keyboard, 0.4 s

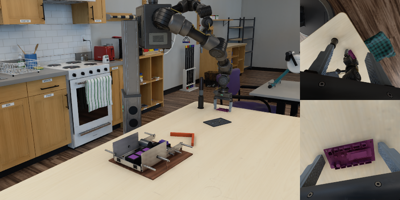R 505 590 1942, 0 100 0, -77 0 64, 103. L 417 204 2160, 0 100 1, 99 0 12, 62. Base. Camera 602, 0 26 97, 100 2 0

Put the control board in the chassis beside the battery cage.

R> f1 x3
